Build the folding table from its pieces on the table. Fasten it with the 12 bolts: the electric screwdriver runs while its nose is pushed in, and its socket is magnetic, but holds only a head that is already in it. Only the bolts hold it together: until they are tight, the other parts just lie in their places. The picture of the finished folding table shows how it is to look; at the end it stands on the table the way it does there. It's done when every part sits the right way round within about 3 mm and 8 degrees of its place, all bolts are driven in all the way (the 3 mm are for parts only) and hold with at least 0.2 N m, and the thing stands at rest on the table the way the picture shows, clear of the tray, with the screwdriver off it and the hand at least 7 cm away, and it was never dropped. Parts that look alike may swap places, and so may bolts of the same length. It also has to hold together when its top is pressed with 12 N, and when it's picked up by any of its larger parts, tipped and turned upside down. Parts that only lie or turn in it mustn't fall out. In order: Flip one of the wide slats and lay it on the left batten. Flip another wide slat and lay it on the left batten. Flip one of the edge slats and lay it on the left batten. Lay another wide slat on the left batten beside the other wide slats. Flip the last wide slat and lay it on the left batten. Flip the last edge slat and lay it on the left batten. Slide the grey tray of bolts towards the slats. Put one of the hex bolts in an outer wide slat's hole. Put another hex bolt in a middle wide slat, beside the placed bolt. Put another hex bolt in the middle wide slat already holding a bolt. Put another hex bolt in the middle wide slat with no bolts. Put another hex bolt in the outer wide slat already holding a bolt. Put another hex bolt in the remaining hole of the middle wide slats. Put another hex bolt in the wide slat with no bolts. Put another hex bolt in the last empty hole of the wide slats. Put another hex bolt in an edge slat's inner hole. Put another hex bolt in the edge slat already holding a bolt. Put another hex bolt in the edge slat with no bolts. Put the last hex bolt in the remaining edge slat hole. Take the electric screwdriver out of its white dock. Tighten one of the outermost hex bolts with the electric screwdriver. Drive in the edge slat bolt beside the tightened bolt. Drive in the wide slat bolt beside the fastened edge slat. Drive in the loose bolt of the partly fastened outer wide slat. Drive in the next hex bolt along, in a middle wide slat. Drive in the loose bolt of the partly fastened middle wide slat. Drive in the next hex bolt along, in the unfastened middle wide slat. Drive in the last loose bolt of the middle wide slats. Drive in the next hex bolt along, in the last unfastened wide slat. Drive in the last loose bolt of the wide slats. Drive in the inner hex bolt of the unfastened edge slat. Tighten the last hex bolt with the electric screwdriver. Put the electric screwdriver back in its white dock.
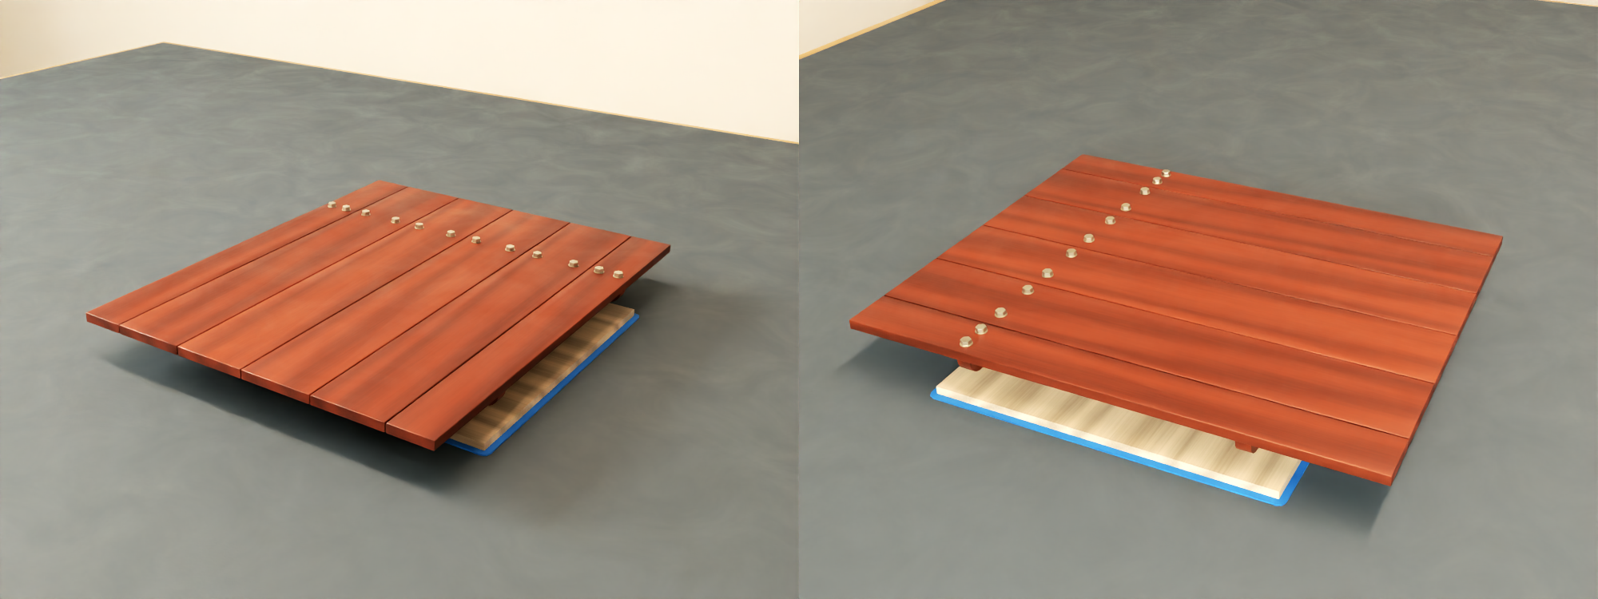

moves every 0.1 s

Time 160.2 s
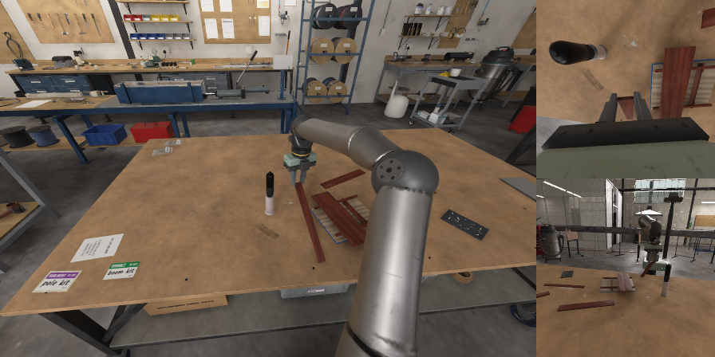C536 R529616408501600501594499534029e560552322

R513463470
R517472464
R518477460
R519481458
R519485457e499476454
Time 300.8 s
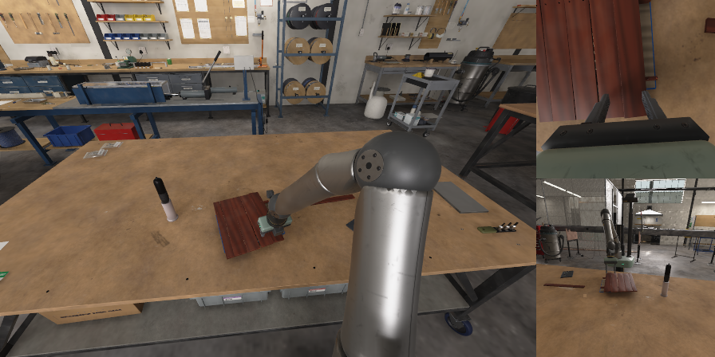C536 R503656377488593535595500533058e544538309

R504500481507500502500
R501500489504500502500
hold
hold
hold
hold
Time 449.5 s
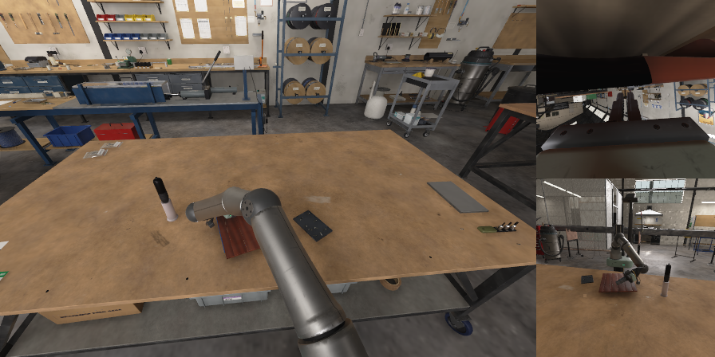C536 R470659417569536563434496575006e496590341

R501502499
R500502500
R500503500
R500503500
R500503500
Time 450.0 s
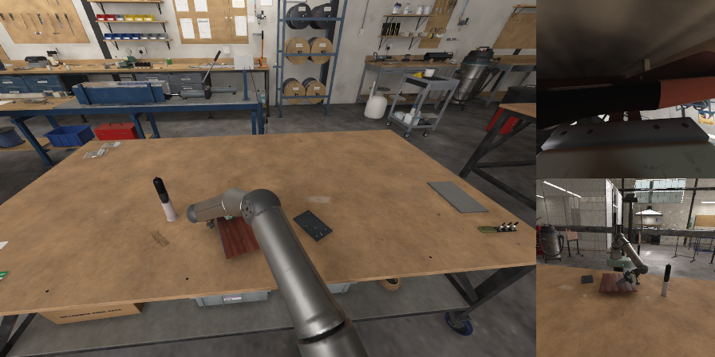C536 R470661417569536562434496575006e496591341

R499503500
hold
hold
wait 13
R499500500500500500514
R499500500500500500507
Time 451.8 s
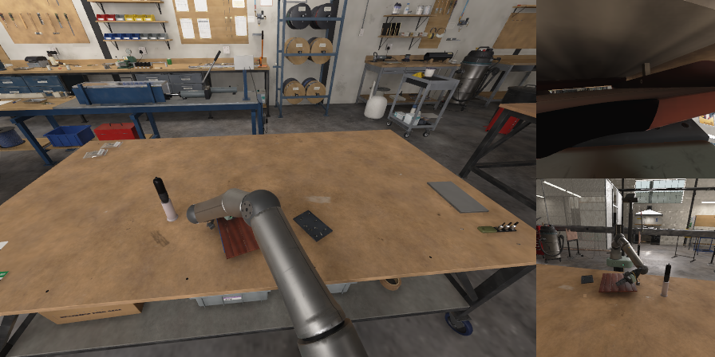C536 R470662417569536562434496575011e495591341

hold
hold
R501500500
hold
hold
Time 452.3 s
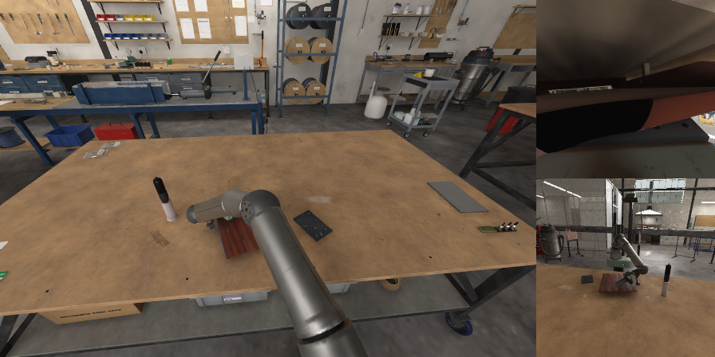C536 R470662417569536562434496575013e496591341

hold
hold
hold
hold
hold
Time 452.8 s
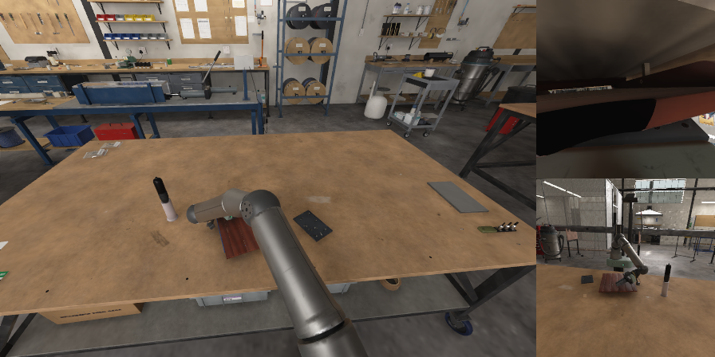C536 R470662417569536562434496575013e496591341

hold
hold
hold
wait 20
R500499500
R500490500500500501500
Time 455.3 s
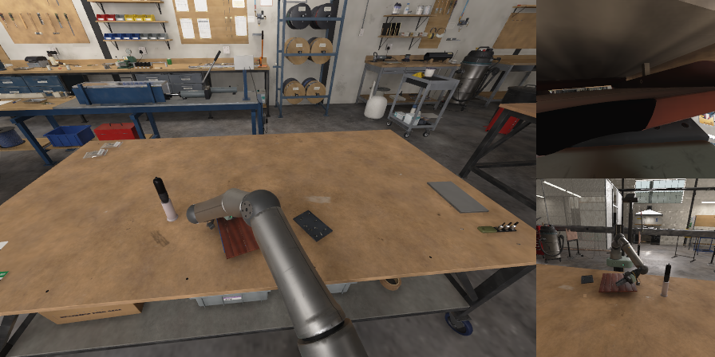C536 R470662417569536562434496575013e496591341

R503481499499500502500
R513478495495501506500
R525480491491501511500
R534487488488502514500e548462499
R536495488486502515500
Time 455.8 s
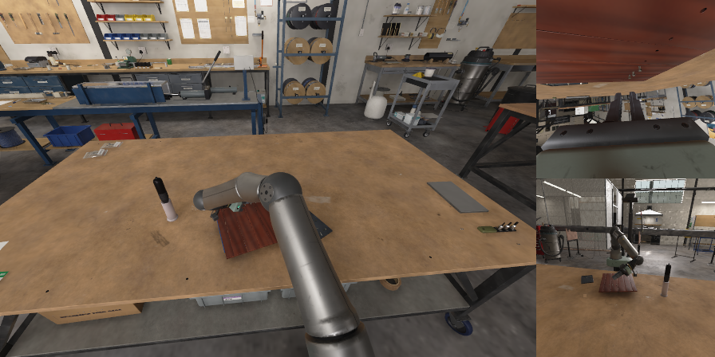C536 R480651414564553556436495577013e510575340

R537500488486502516500
R538500486486502517500
R538500487486502517500e555480492
R537500487486502517500
R538501487486502517500
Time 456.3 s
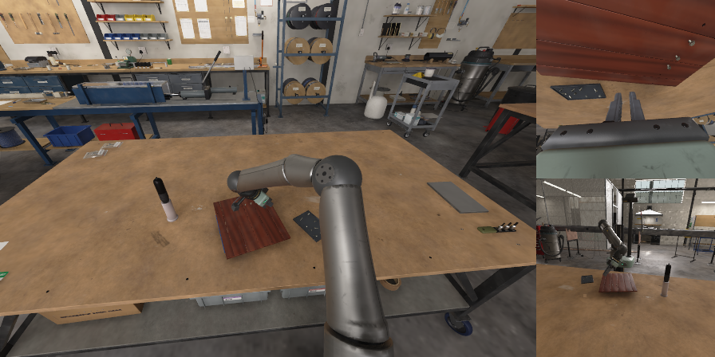C536 R501650407544582536440496580013e539563336

R537501488486502517500
R538501488487502517500e552499487
R539500487487502517500
R538500488487502517500
R537500490487502517500
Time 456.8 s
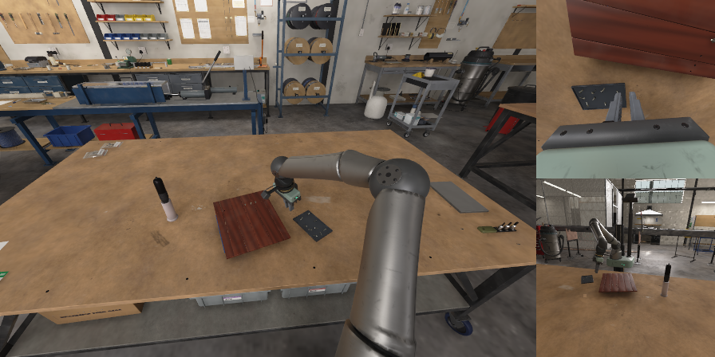C536 R523648401515598513444498583013e566561328

R537502490487501517500
R536505489488501517500
R532511489489502515500e539526494
R528517490490502513500
R519520493493501509500
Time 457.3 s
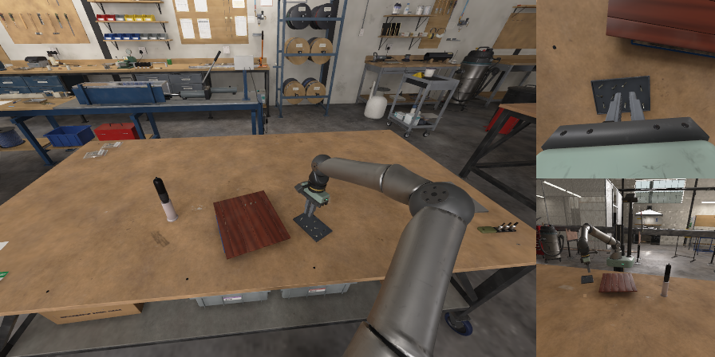C536 R542652396486599492446500584013e588573324

R508519496497500504500
R502512499
R501505500
hold
hold
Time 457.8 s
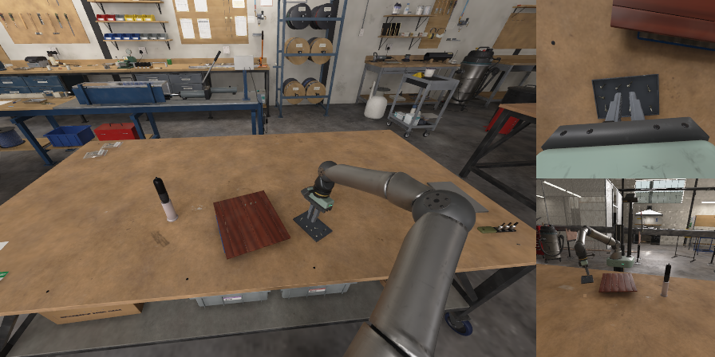C536 R545658395483598489446500584013e591577324

hold
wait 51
R504501498
R513502495500499500500
R524504493500497500500
R533507491500496500500
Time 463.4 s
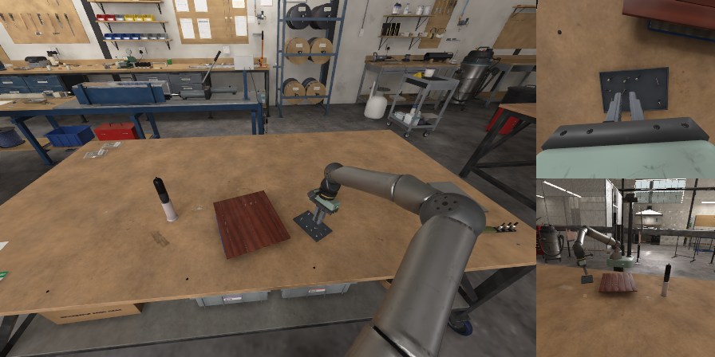C536 R550659394483598489445500583013e593577322

R532511491500496500500
R522515493
R510515497500499500500
R504510499500499500500
R501506500
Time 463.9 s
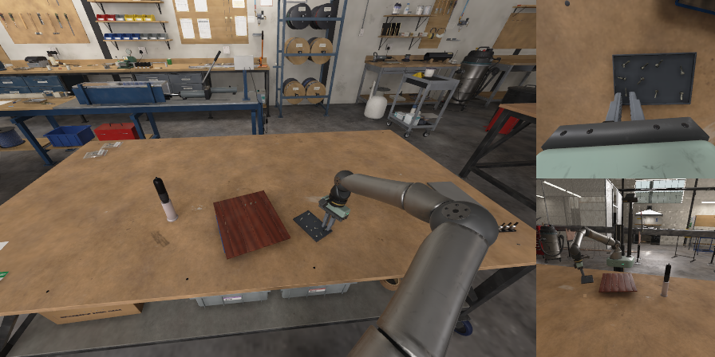C536 R561665391483598488441500581013e598580319

R500504501
R500503501e502505501
R501502500
R501502500
R500503500
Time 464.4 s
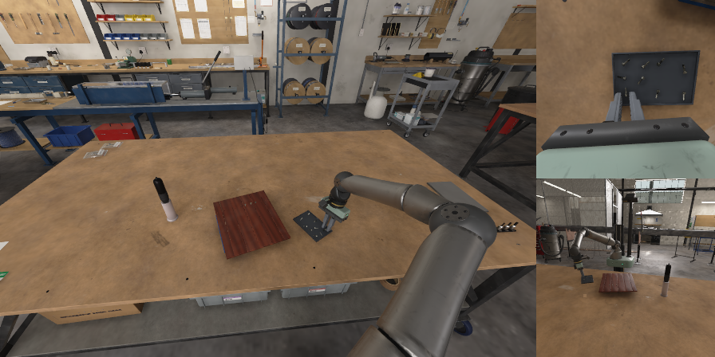C536 R561667391483598488441500581013e599582319

R499504500
R500503500
R500502500
hold
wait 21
R500501500500500500487
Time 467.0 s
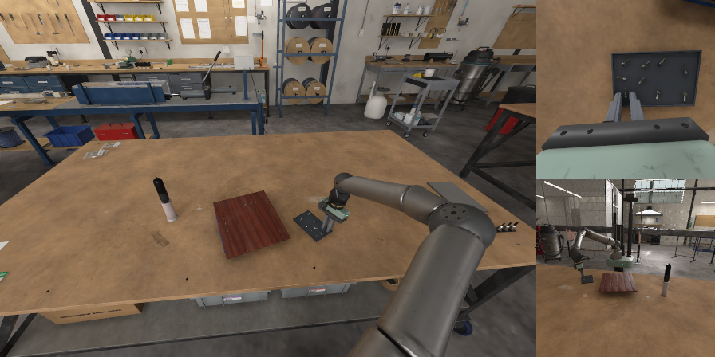C536 R561668391483598488441500581013e599582319

hold
hold
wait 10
R500498500
R500488500
R498474500
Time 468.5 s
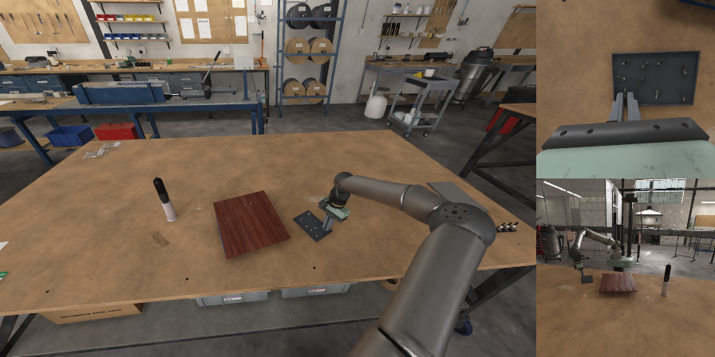C536 R561666391483598488441500581006e599581319

R494462501502500498500
R487459504504500495500
R476466507506500491500e479472499
R467476510508499488500
R462486511510499487500
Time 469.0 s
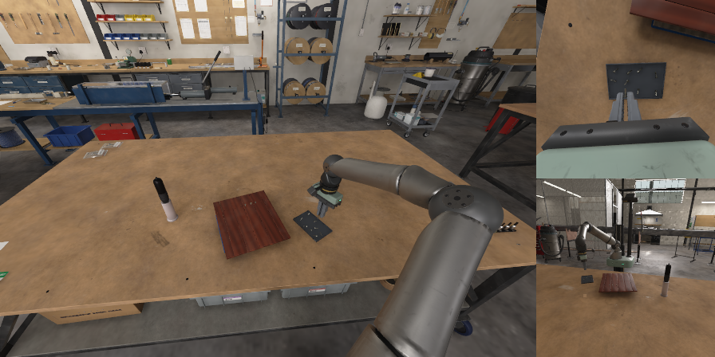C536 R550648393496600497441500581006e589567318

R459494512512499486500
R459498513512499485500
R459498512512499486500e458487514
R459498513512499486500
R459498513512499486500
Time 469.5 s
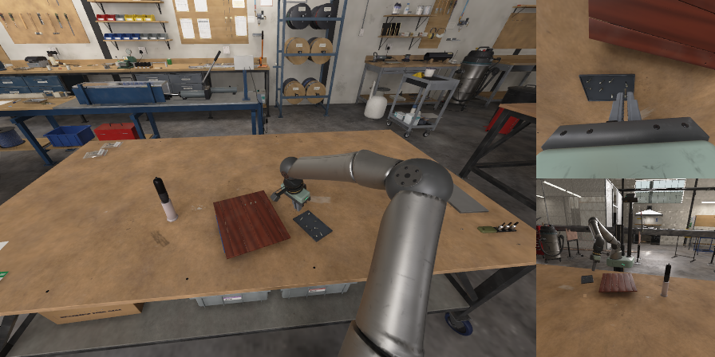C536 R526646399522596519439498579006e566557325

R457497513512500485500
R457498512512500485500e452504518
R457500513512499486500
R459500513512499486500
R457499513512499485500
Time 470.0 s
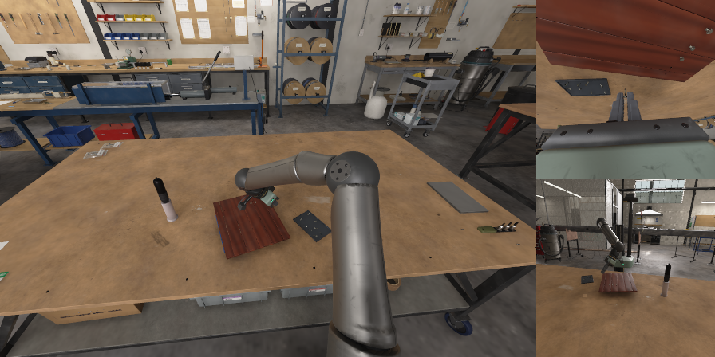C536 R502647405546580540438497578006e539560334

R456499513512499485500e449521514
R457498513512499486500
R458498512512499486500
R458500512513499486500
R460505511512499486500e451536504
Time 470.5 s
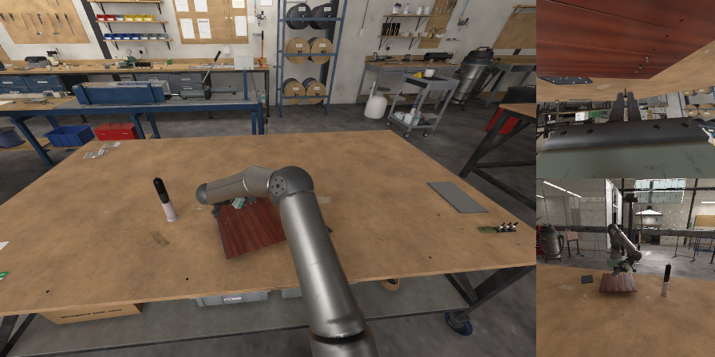C536 R478648412564554555436496577006e510574339

R465513510510499488500
R473519508508499490500
R484521504505499494500
R493520501502499498500
R499513501
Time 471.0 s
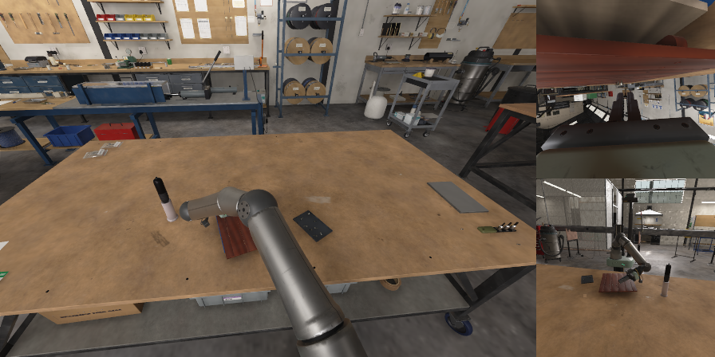C536 R466658415570536562435497576006e493590340

R500507500
R501503500
R500503500
hold
R500502500
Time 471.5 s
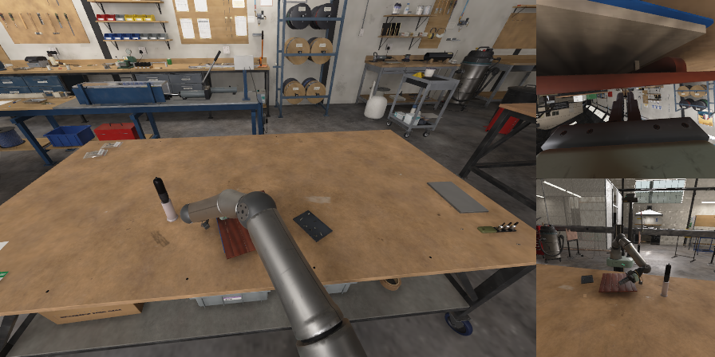C536 R466660415569536562434497575006e493592340

R501502500
R500503500
R500503500
R500503500
R500503500500500500500
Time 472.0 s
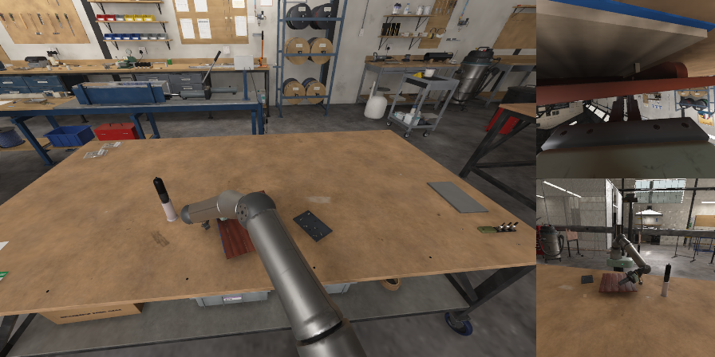C536 R466661415570536562434496575006e493592340

hold
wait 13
R500502500
R500501500
hold
R500500499
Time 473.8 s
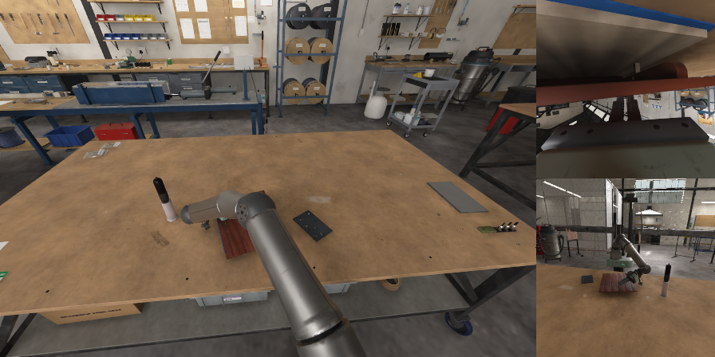C536 R466661415570536562434496575006e493592340

R500501498
R500501499
R500501500
hold
R500501500
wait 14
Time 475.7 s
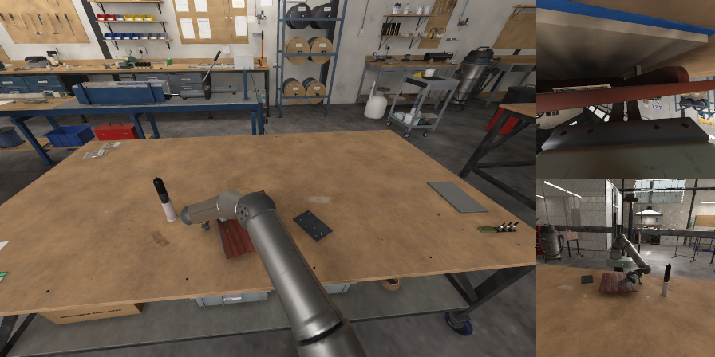C536 R466661415570536562434497575006e493592340

R500500500500500500515
R500500500500500500507
hold
hold
hold
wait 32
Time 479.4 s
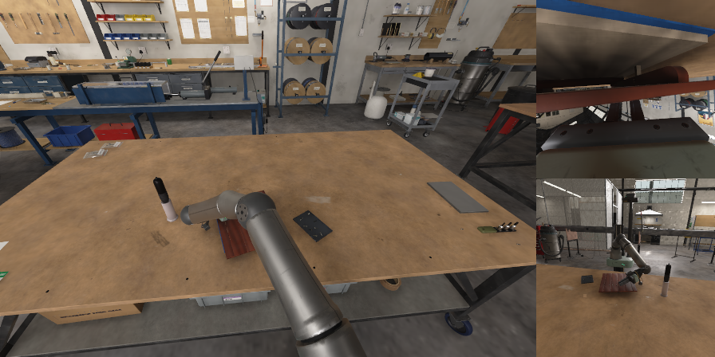C536 R466661415570536562434497575013e493592340

R500496500
R501486500500501501500e505493500
R506478499497506504500
R516479498493515510500
R523485496490522515500
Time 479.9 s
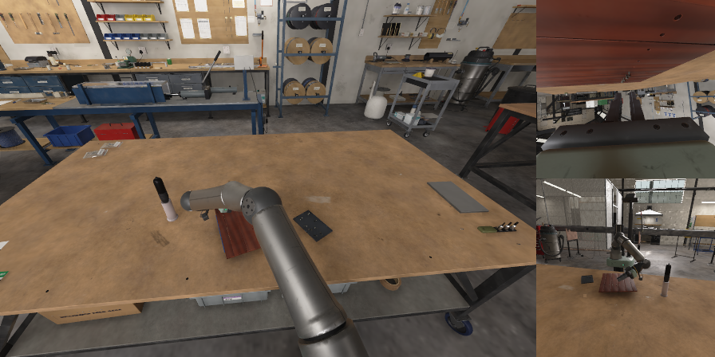C536 R470652415574548548447496585013e496588341

R527492495490526519500
R528497494491527521500
R529500494493528522500e532501512
R529501494496528522500
R530501494498528523500
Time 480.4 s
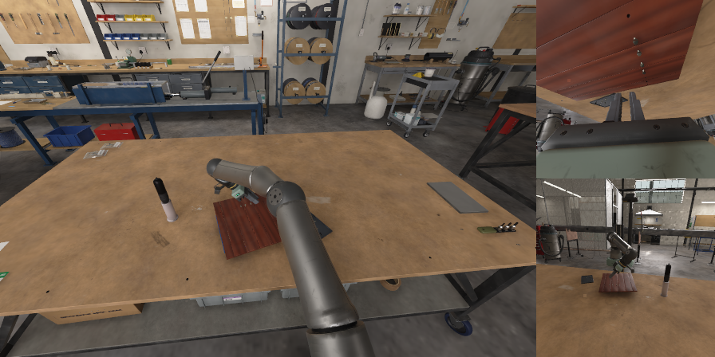C536 R486650414560580504498496600013e512588346

R529500493501528523500
R530499493503529521500
R529500493505531520500e557485497
R530500493507533518500
R531500493508535516500
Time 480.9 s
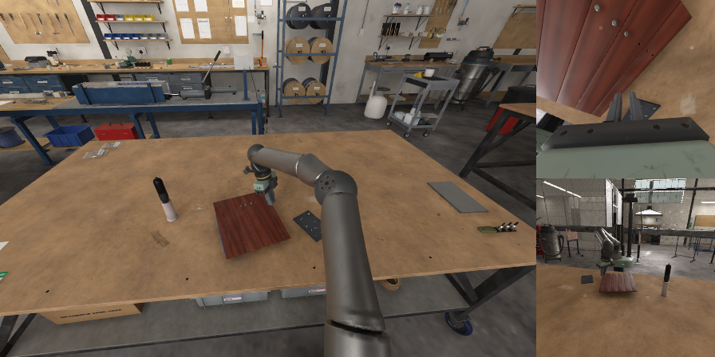C536 R504648412522597489556497583013e541579345

R531500494510536513500
R531500495511538510500e547479478
R531500494510539508500
R531500494510540506500
R531500494509541503500
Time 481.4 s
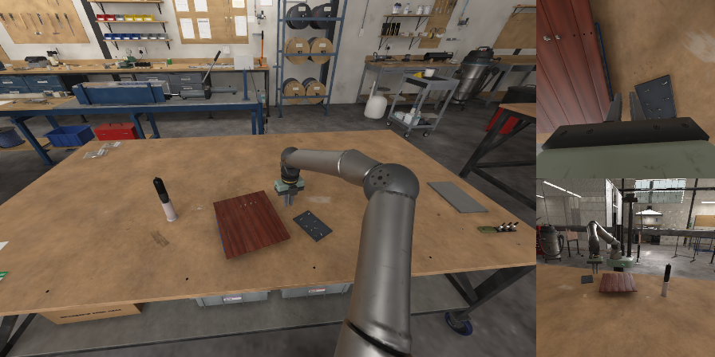C536 R523648409501600501597498523013e564566333

R532500493508542501500e512477477
R532501494507543500500
R531501493506543499500
R529501494505543498500
R529503494505543497500e490485490
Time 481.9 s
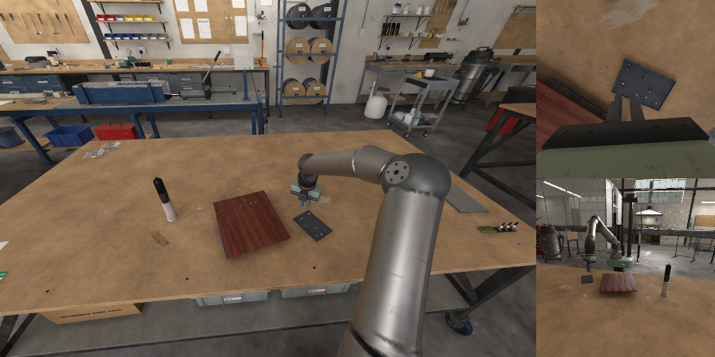C536 R541648404508599510583499444013e565554322

R529507494505542496500
R526515495504537496500
R518524497502527497500
R512531498501518497500
R506529499501509498500e499513513
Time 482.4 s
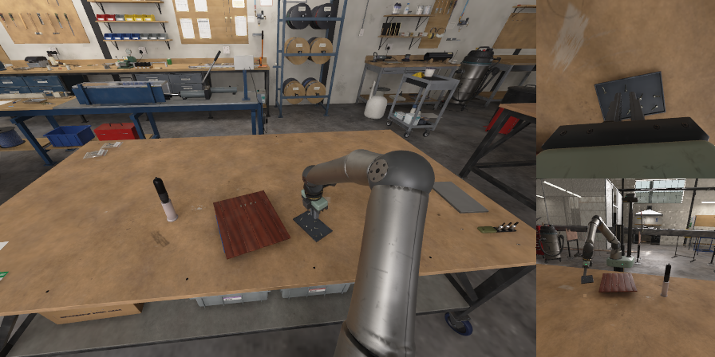C536 R552660402519598508543500410013e559554324

R501522500
R500514500500500500500
R499508500
R500505500500500500500
R501504501
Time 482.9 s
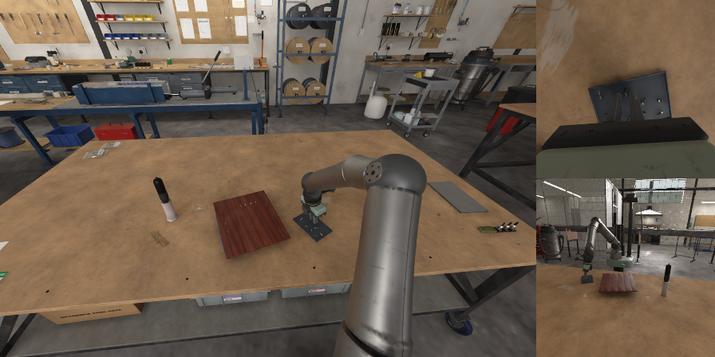C536 R552666402519598508542500409013e560557328

hold
R500502500
R500503499
R500504500
R500503500
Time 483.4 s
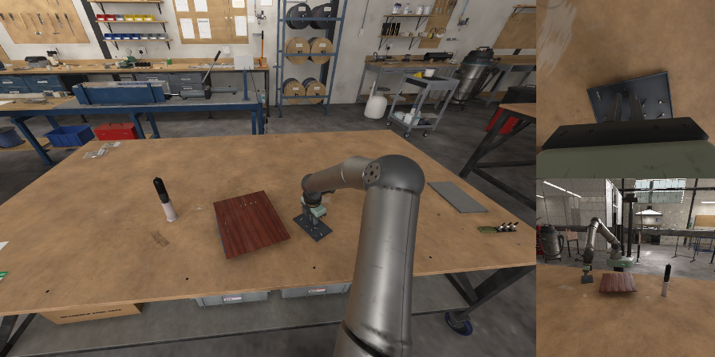C536 R552667402519598508542500409013e560558328

R500502500
R500502500
hold
hold
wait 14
R500501500500500500487
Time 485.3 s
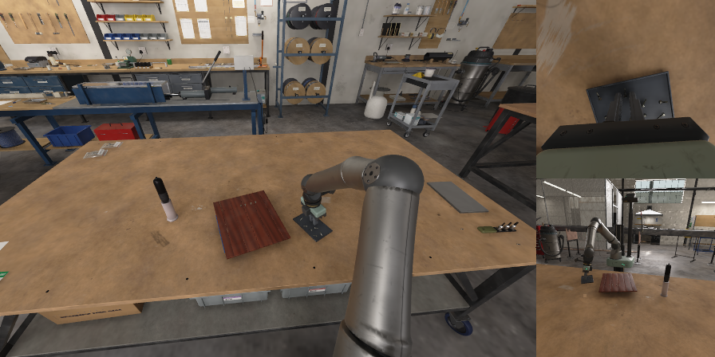C536 R552668402519598508542500409013e560558329

hold
hold
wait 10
R500499500
R500490500
R499478501
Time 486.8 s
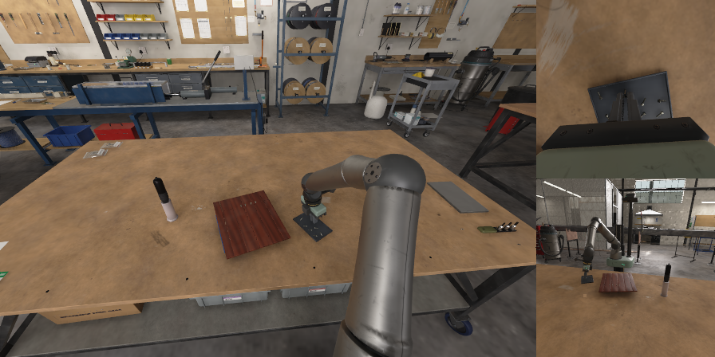C536 R552665402519598508542500409006e560558328

R495466502499502503500
R489460504497504506500
R481463507495506510500e508499496
R473472510493509515500
R469483514493512520500
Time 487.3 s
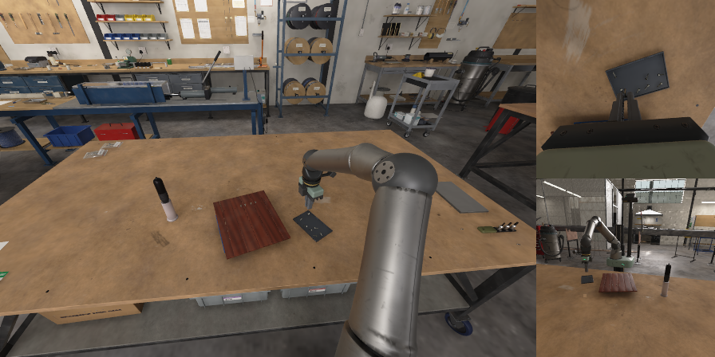C536 R543647406501600499531499405006e562555325

R465491515493513522500
R465497515494513523500
R464498515495513523500
R465499515496514524500
R466500515497514524500e519524508
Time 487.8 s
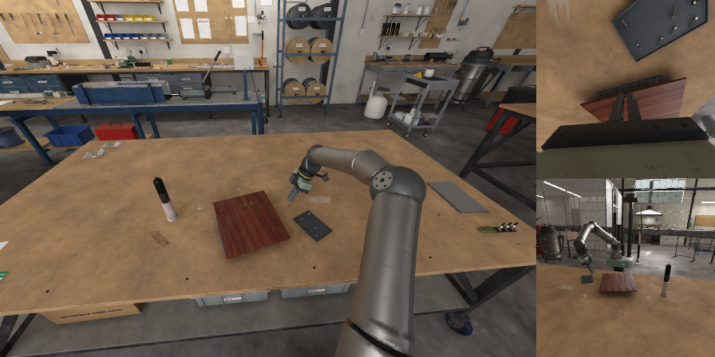C536 R527646413462592494509497400006e568568333

R467499515499513524500
R466498515501513524500
R466498515502514524500
R466498514502514524500
R466500513503514524500
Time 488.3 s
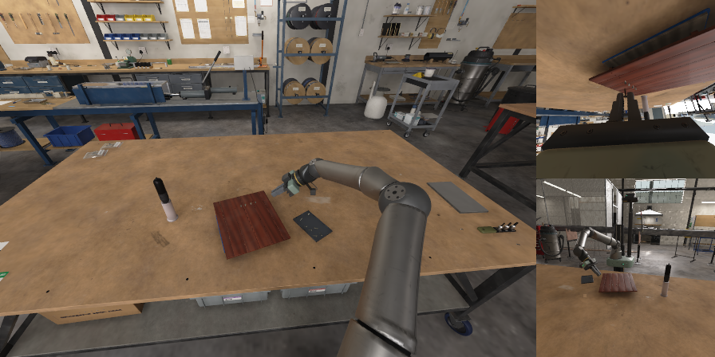C536 R507647421423563511483496401006e578580335

R468503513505514523500e525538501
R473511512505512520500
R478519510505509516500
R485523506504506510500
R494523502502503504500
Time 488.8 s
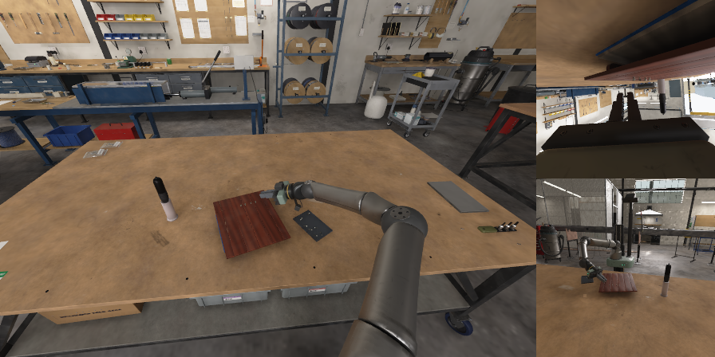C536 R496654425412538528468496405006e587601337

R498516501
R499509500
R500505499
hold
R500502500
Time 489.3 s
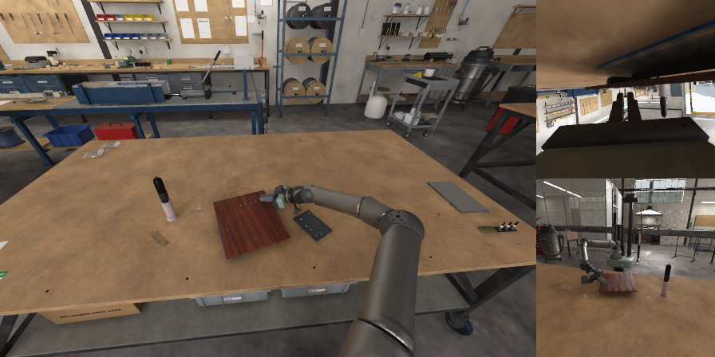C536 R495660425412537529467497405006e587606337

R500502499
R500502500
R500502500
R499503500
R499503500
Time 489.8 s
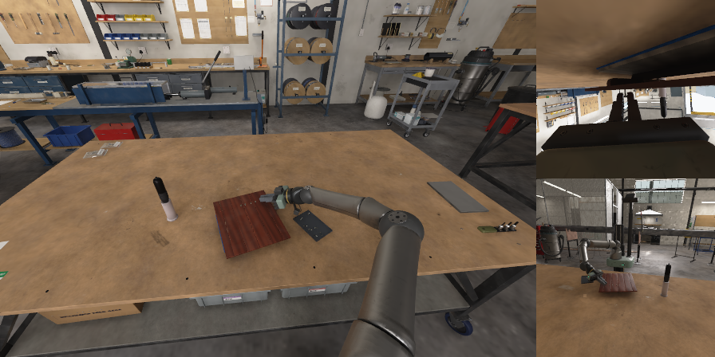C536 R495660425412536529467497406006e587606338

R499504500
hold
hold
hold
hold
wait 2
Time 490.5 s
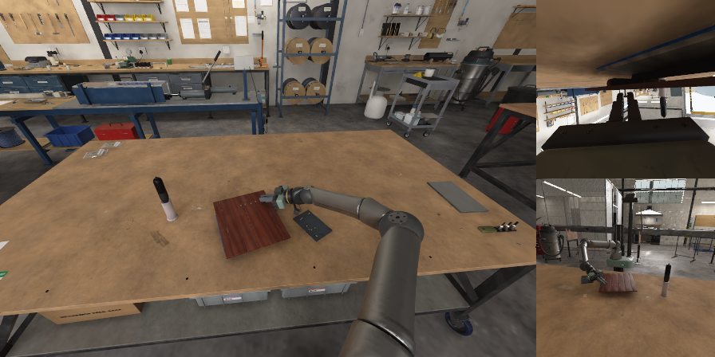C536 R495660425412536529467497405006e587607338

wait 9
R499503500
R499502499
hold
R498502499
R499500499
R499501499
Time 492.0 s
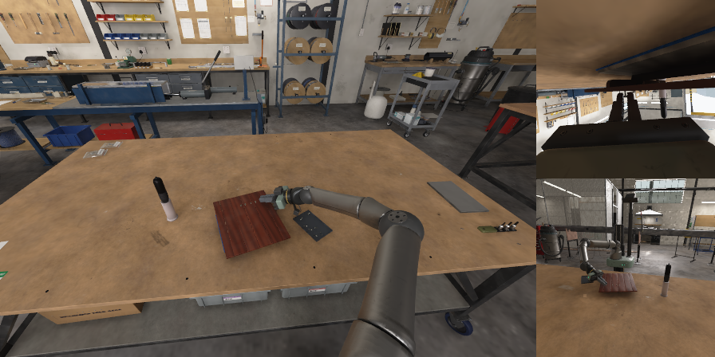C536 R495661425412537529467497406006e587606338

R499502499
hold
hold
R499501499
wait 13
R499501499500500501515
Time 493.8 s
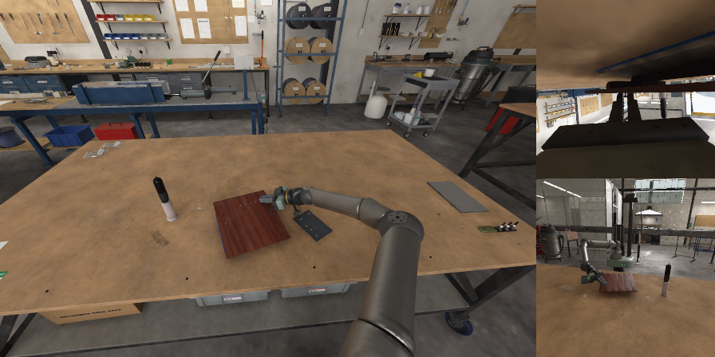C536 R495661425412537530467497406006e588607338

R499501499500500501507
hold
hold
hold
hold
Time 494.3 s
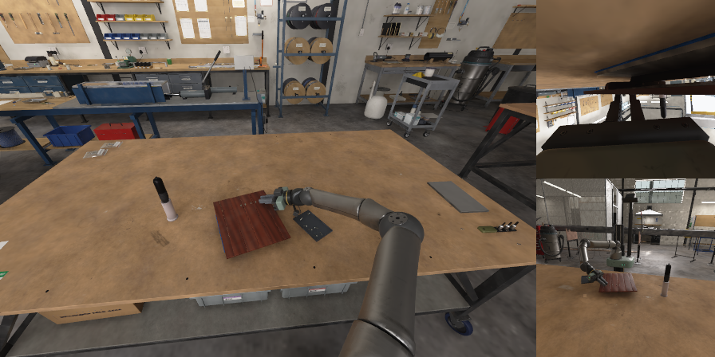C536 R495662425412536530467497406013e588607337

hold
hold
hold
hold
hold
